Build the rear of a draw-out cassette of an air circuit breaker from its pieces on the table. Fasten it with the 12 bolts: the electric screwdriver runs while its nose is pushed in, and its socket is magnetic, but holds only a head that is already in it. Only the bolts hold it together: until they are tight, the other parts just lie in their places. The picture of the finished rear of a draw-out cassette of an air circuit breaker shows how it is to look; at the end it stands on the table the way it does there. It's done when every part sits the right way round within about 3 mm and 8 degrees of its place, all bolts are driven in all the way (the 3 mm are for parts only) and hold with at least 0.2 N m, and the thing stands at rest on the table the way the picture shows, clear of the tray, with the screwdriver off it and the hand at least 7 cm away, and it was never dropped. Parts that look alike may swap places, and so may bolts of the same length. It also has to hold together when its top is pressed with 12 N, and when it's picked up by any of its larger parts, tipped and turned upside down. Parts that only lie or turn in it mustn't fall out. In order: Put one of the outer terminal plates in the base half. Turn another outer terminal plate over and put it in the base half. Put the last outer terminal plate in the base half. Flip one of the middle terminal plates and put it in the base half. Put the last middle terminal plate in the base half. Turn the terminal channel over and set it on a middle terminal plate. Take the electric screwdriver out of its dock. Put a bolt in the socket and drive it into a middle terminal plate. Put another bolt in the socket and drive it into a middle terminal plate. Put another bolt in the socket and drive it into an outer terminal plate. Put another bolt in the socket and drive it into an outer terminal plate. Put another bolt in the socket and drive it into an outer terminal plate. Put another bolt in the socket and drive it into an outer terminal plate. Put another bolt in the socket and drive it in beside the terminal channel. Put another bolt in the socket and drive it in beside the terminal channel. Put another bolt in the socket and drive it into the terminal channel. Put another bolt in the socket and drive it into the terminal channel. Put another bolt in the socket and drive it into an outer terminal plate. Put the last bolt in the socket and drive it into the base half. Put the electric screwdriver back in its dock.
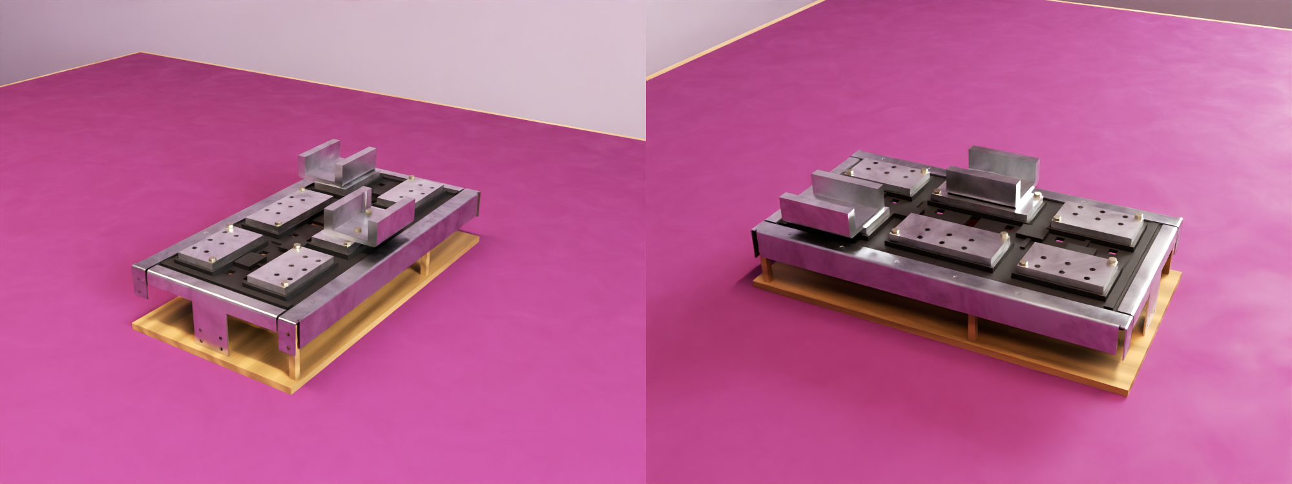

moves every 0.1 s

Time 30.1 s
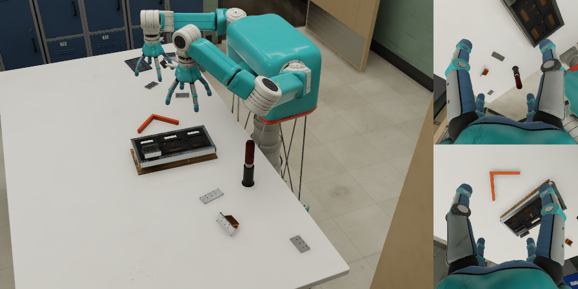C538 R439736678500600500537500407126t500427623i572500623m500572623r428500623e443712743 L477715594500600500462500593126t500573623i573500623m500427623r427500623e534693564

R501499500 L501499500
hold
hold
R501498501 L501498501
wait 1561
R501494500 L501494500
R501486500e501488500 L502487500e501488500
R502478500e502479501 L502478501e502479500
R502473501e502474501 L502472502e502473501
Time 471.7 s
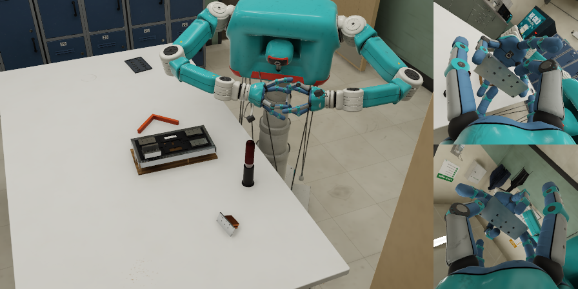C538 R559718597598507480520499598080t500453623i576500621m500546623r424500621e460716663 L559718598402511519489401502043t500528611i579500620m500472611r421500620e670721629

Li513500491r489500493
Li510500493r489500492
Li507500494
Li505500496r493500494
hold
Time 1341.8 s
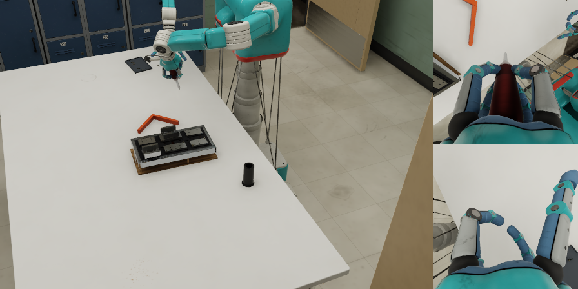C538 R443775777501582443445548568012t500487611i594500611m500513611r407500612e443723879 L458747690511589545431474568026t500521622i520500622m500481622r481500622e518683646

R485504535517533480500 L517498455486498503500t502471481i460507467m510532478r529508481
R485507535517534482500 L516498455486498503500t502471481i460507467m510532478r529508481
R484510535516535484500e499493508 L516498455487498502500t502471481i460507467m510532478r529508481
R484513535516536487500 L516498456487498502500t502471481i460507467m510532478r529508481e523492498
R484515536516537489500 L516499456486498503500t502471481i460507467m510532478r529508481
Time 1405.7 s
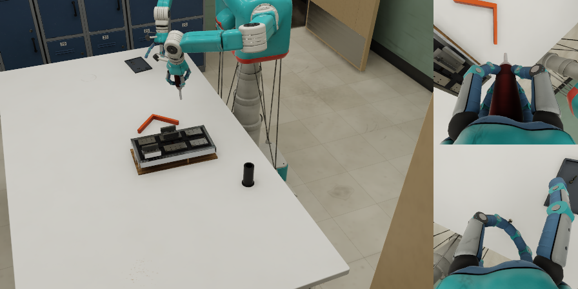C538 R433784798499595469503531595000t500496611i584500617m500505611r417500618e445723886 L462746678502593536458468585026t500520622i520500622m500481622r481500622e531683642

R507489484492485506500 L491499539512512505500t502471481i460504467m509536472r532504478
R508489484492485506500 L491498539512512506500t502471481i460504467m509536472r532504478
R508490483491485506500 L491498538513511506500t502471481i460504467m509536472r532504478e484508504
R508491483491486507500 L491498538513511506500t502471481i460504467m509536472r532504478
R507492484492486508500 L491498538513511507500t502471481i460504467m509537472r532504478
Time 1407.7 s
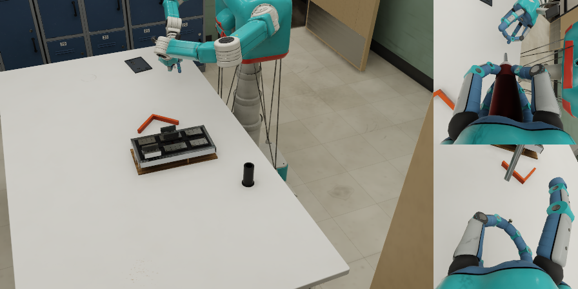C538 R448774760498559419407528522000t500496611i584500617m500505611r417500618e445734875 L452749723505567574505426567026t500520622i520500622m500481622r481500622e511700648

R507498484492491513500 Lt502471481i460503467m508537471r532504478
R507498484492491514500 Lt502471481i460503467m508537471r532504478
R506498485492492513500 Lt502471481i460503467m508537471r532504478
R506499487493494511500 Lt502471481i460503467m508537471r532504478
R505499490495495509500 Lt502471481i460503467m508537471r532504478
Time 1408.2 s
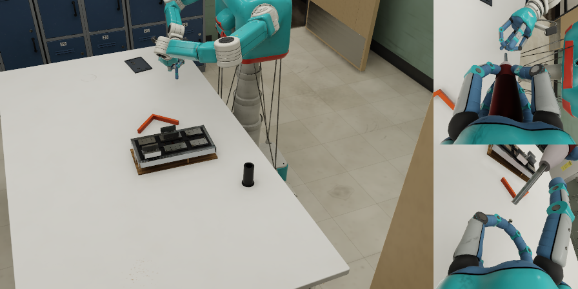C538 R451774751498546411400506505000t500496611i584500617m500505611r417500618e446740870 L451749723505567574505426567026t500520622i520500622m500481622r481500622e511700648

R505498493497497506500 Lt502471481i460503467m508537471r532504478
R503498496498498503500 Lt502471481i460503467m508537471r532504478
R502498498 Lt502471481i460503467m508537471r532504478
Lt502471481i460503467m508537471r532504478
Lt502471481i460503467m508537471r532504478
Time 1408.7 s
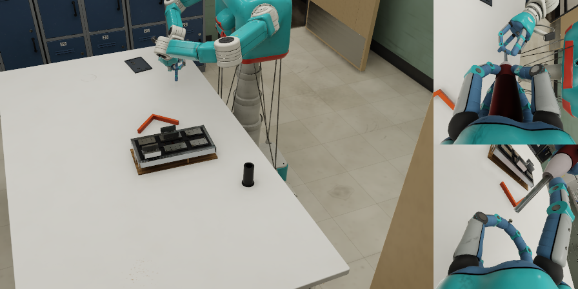C538 R452774749499543410400501501000t500496611i584500617m500505611r417500618e447742868 L451749723505567574505426567026t500520622i520500622m500481622r481500622e511700648

Lt502471481i460503467m508537471r532504477
Lt502471481i460503467m508537471r532504477
Lt502471481i460503467m508537471r532504477
Lt502471481i460503467m508537471r532504478
Lt502471482i460503468m508537471r532504478
Lt502471482i460503468m508537471r532504478
Lt502471481i460503467m508537471r532504478
Lt502471481i460503467m508537471r532504478
Lt502471481i460503467m508537471r532504478
Lt502471481i460503468m508537471r532504478
Lt502471481i460503468m508537471r532504478
Lt502471481i460503467m508537471r532504478
Lt502471481i460503467m508537471r532504478
Lt502471481i460503467m508537470r532503477
Lt502471481i460503468m508537471r532503478
Lt502471481i460503468m508537471r532503478
Lt502471481i460503467m508537470r532503477
Lt502471481i460503467m508537470r532503477
Lt502471481i460503467m508537470r532503477
Lt502471481i460503467m508537470r532503477
Lt502471481i460503467m508537470r532503477
Lt502471481i460503467m508537470r532503477
Lt502471481i460503467m508537470r532503477
Lt502471481i460503467m508537470r532503477
Lt502471481i460503467m508537470r532503477
Lt502471481i460503467m508537470r532503477
Lt502471481i460503467m508537470r532503477
Lt502471481i460503467m508537470r532503477
Lt502471481i460503467m508537470r532503477
Lt502471481i460503467m508537470r532503477
Lt502471481i460503467m508537470r532503477
Lt502471481i460503467m508537470r532503477
Lt502471481i460503467m508537470r532503477
Lt502471481i460503467m508537470r532503477
Lt502471481i460503467m508537470r532503477
Lt502471481i460503467m508537470r532503477
Lt502471481i460503467m508537470r532503477
Lt502471481i460503468m508537470r532503477
Lt502471481i460503468m508537470r532503477
Lt502471481i460503467m508537470r532503477
Lt502471481i460503467m508537470r532503477
Lt502471481i460503467m508538470r532503477
Lt502471481i460503468m508538470r532503477
Lt502471481i460503468m508538470r532503477
Lt502471481i460503467m508538470r532503477
Lt502471481i460503467m508538470r532503477
Lt502471481i460503467m508538470r532503477
Lt502471481i460503468m508538470r532503477
Lt502471481i460503468m508538470r532503477
Lt502471481i460503468m508538470r532503477
Lt502471481i460502467m508538470r532503477
Lt502471481i460502467m508538470r532503477
Lt502471481i460502468m508538470r533503477
Lt502471481i460502468m508538470r533503477
Lt502471481i460502468m508538470r533503477
Lt502471481i460502468m508538470r533503477
Lt502471481i460502468m508538470r533503477
Lt502471481i460502468m508538470r533503477
Lt502471481i460502468m508538470r533503477
Lt502471481i460502468m508538470r533503477
Lt502471481i460502468m508538470r533503477
Lt502471481i460502468m508538470r533503477
Lt502471481i460502468m508538470r533503477
Lt502471482i460502468m508538470r533503477
Lt502471482i460502468m508538470r533503477
Lt502471481i460502468m508538470r533503477
Lt502471481i460502468m508538470r533503477
Lt502471481i460502468m508538470r533503477
Lt502471481i460502468m508538470r533503477
Lt502471481i460502468m508538470r533502477
Lt502471482i460502468m508538470r533502477
Lt502471482i460502468m508538470r533502477
Lt502471481i460502468m508538470r533502477
Lt502471481i460502468m508538470r533502477
Lt502471481i460502468m508538470r533502477
Lt502471481i460502468m508538469r533502477
Lt502471481i460502468m508538469r533502477
Lt502471481i460502468m508538469r533502477
Lt502471481i460502468m508538469r533502477
Lt502471481i460502468m508538469r533502477
Lt502471481i460502468m508538469r533502477
Lt502471481i460502468m508538469r533502477
Lt502471481i460502468m508538469r533502477
Lt502471481i460502468m508538469r533502477
Lt502471481i460502468m508538469r533502477
Lt502471481i460502468m508538469r533502477
Lt502471481i460502468m508538469r533502477
Lt502471481i460502468m508538469r533502477
Lt502471481i460502468m508538469r533502477
Lt502471481i460502468m508538469r533502477
Lt502471481i460502468m508538469r533502477
Lt502471481i460502468m508538469r533502477
Lt502471481i460502468m508538469r533502477
Lt502471481i460502468m508538469r533502476
Lt502471481i460502468m508538469r533502476
Lt502471481i460502468m508538469r533502476
Lt502471481i460502468m508538469r533502476
Lt502471481i460502468m508538469r533502476
Lt502471481i460502468m508538469r533502476
Lt502471481i460502468m508538469r533502476
Lt502471481i460502468m508538469r533502476
Lt502471481i460502468m508538469r533502476
Lt502471481i460502468m508538469r533502476
Lt502471481i460502468m508538469r533502476
Lt502471481i460502468m508538469r533502476
Lt502471481i460502468m508538469r533502476
Lt502471481i460502468m508538469r533502476
Lt502471481i460502468m508538469r533502476
Lt502471481i460502468m508538469r533502476
Lt502471481i460502468m508538469r533502476
Lt502471481i460502468m508538469r533502476
Lt502471481i460502468m508538469r533502476
Lt502471481i460502468m508538469r533502476
Lt502471481i460502468m508538469r533502476
Rm500496497 Lt502471481i460502468m508538468r533502476
R501497498t500502498i501500499r499500499 Lt502471481i460502468m508538468r533502476
R502495496t500502499i503500499m500497498r497500498 Lt502471481i460502468m508538468r533502476
R503494495501499499500i504500498r496500498 Lt502471481i460502468m508538469r533502476
R503494496i504500498m500498498r496500497 Lt502471481i460502468m508538469r533502476
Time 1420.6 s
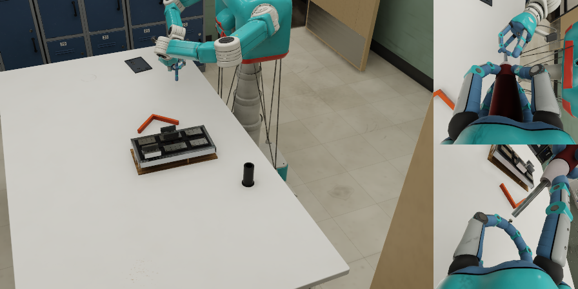C538 R453773747500544410400501500000t500496611i587500616m500505612r413500616e446741867 L452749723505567574505426567026t500520622i520500622m500481622r481500622e511700648

R502495497500499499500i503500498r497500498 Lt502471481i460502468m508538468r533502476
Ri503500498r497500498 Lt502471481i460502468m508538468r533502476
R501497499500500500500t500501499i502500498m500498499r497500498 Lt502471481i460501468m508538468r533502476
R500497499i502500498r498500498 Lt502471481i460501468m508538468r533502476
R500497499 Lt502471481i460501468m508538468r533502476
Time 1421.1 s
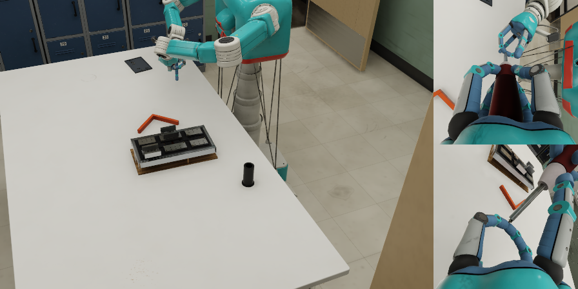C538 R453772746501544410400502500000t500497611i590500613m500505612r410500613e445740866 L451749723505567574505426567026t500520622i520500622m500481622r481500622e511700648

R501498499r498500499 Lt502471481i460501468m508538468r533502476
Ri501500499 Lt502471481i460501468m508538468r533502476
R501499499501500500500i501500499 Lt502471481i460501468m508538468r533502476
R501498500502500500500r499500499 Lt502471481i460501468m508538468r533501476
R501498500503500500500 Lt502471481i460501468m508538468r533501476
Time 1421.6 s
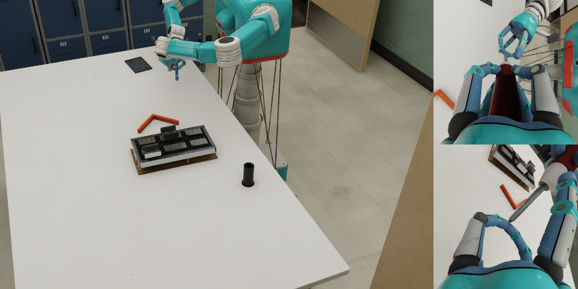C538 R453772746501546411400502500000t500497611i592500612m500505612r408500612e444739865 L451749723505567574505426567026t500520622i520500622m500481622r481500622e511700648

R501497500504500500500 Lt502471481i460501468m508538468r533501476
R501497500505500500500i501500500r498500498 Lt502471481i460501468m508538468r533501476
R501498500505500500500 Lt502471481i460501468m507538468r533501476
R500498500504500500500 Lt502471481i460501468m507538468r533501476
R500498501505500499500 Lt502471481i460501468m507539468r533501476
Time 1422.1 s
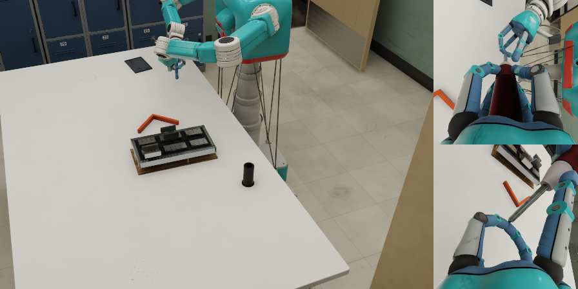C538 R453772745501553415400503500000t500497611i593500611m500505612r409500613e442735862 L451749723505567574505426567026t500520622i520500622m500481622r481500622e511700648

R501497501505500499500i501500499 Lt502471481i460501468m507539468r533501476
R501497500504500500500 Lt502471481i460501468m507539468r533501476
R501497500503500500500 Lt502471481i460501468m507538468r533501476
R501497500503500500500 Lt502471481i460501468m507539468r533501476
R501497500503500500500 Lt502471481i460501468m507539468r533501476
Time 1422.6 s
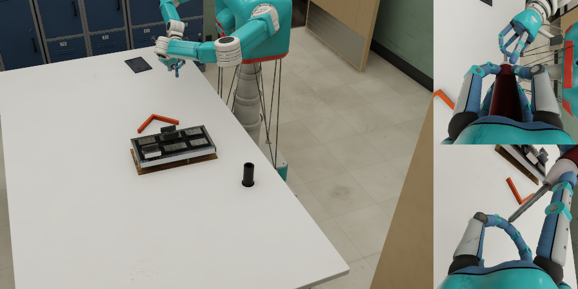C538 R453772746502559419400503501000t500497611i592500612m500505612r409500613e440731860 L451749723505567574505426567026t500520622i520500622m500481622r481500622e511700648

Lt502471481i460501468m507539468r533501476
Lt502471481i460501468m507539468r533501476
R501498501 Lt502471481i460501468m507539468r533501476
Lt502471481i460501468m507539468r533501476
R501498500 Lt502471481i460501468m507539468r533501476
Lt502471481i460501468m507539468r533501476
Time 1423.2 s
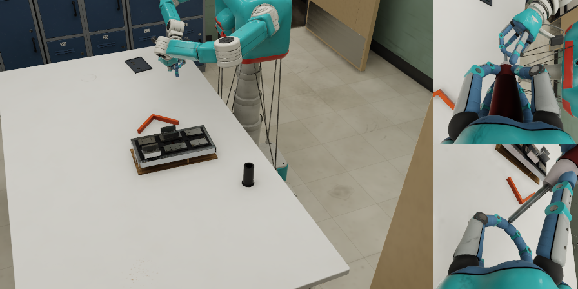C538 R453771746502560420400504501000t500496611i592500612m500505612r409500613e439730859 L451749723505567574505426567026t500520622i520500622m500481622r481500622e511700648

R501498499 Lt502471481i460501468m507539468r533501476
Lt502471481i460501468m507539468r533501476
Lt502471481i460501468m507539468r533501476
Lt502471481i460501468m507539468r533501476
R501497501 Lt502471481i460501468m507539468r533501476
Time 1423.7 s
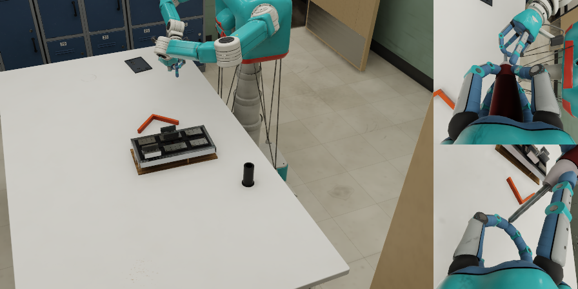C538 R453771745502560420400504501000t500496611i592500612m500505612r409500613e439731859 L451749723505567574505426567026t500520622i520500622m500481622r481500622e511700648

Lt502471481i460501468m507539468r533501476
R501497501 Lt502471481i460501468m507539468r533501476
R501498501 Lt502471481i460501468m507539468r533501476
R501499502499500500500 Lt502471481i460501468m507539468r533501476
Lt502471481i460501468m507539468r533501476
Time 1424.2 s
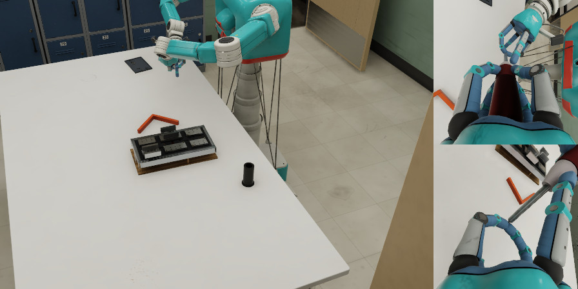C538 R453771746502559419400504501000t500496612i592500612m500505612r409500613e439731860 L452749723505567574505426567026t500520622i520500622m500481622r481500622e511700648

R501500503 Lt502471481i460501468m507539468r533501476
R501500503499500500500 Lt502471481i460501468m507539468r533501476
R502501503 Lt502471481i460501468m507539468r533501476
R501501504 Lt502471481i460501468m507539468r533501476
R501502506 Lt502471481i460501468m507539468r533501476
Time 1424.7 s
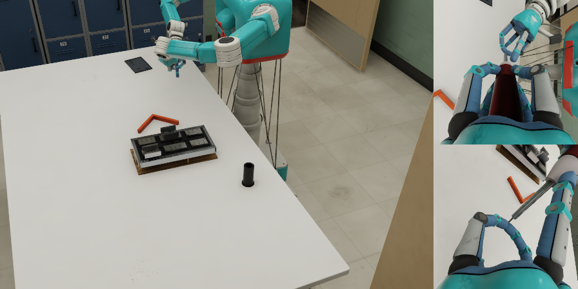C538 R453773748502559419400504501000t500496611i592500612m500505612r409500613e440732862 L451749723505567574505426567026t500520622i520500622m500481622r481500622e511700648

R501502506 Lt502471481i460501468m507539468r533501476
R501501504 Lt502471481i460501468m507539468r533501476
Lt502471481i460501468m507539468r533501476
Lt502471481i460501468m507539468r533501476
Lt502471481i460501468m507539468r533501476
R501498500 Lt502471481i460501468m507539468r533501476
Lt502471481i460501468m507539468r533501476
Lt502471481i460501468m507539468r533501476
Lt502471481i460501468m507539468r533501476
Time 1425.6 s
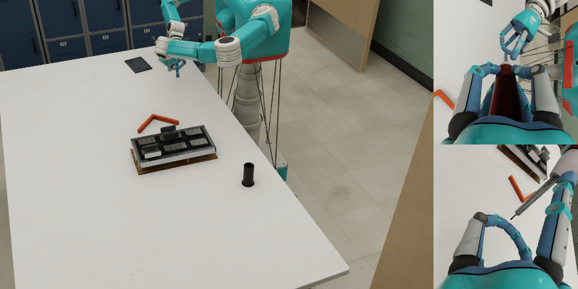C538 R453774749502559419400504501000t500496611i593500612m500505612r409500613e441732863 L451749723505567574505426567026t500520622i520500622m500481622r481500622e511700648

Lt502471481i460501468m507539468r533501476
Lt502471481i460501468m507539468r533501476
Lt502471482m507539468r533501476
Lt502471482m507539468r533501476
Lt502471482m507539468r533501476
Lt502471482m507539468r533501476
Lt502471481i460501468m507539468r533501476
Lt502471481i460501468m507539468r533501476
Lt502471482m507539468r533501476
Lt502471482m507539468r533501476
Lt502471482m507539468r533501476
Lt502471482m507539468r533501476
Lt502471482m507539468r533501476
Lt502471482m507539468r533501476
Lt502471482m507539468r533501476
Lt502471482m507539468r533501476
Lt502471482m507539468
Lt502471482m507539468
Lt502471482m507539468
Lt502471482m507539468
Lt502471482m507539468
Lt502471482m507539468
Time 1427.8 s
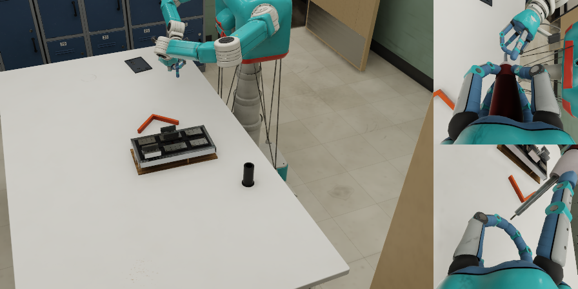C538 R453774749502559419400504501000t500496611i593500612m500505612r409500613e441732863 L451749723505567574505426567026t500520622i520500622m500481622r481500622e511700648

Lt502471482m507539468
Lt502471482m507539468
Lt502471482m507539468
Lt502471482m507539468
Lt502471482m507539468
R501498501t500501499i502500498r497500497 L501497500t502471482m507539468
R501497502t500499499i503500497m500500499 L501495498t502471482m507539468
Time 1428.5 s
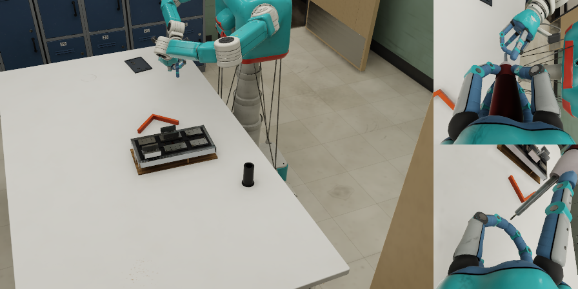C538 R453774749502559419400504501000t500496611i593500612m500505612r408500613e441732863 L451749723505567574505426567026t500520622i520500622m500481622r481500622e511700648

R499496506500502498500t500494500m500505500 L503494493498499499500t502471482m507539468
R496495510502505494500t500492500i502500498m500507500r495500496 L506493486496497498500t502471482m507539468
R492496515504510489500i504500496 L510492478493495496500t502471481m507539467
R487496520507515483500t500495500m500505500 L514492469490492494500t502471481m507539467
R482498524509520477500 L519495464487490492500t502471481m507539467e523477492
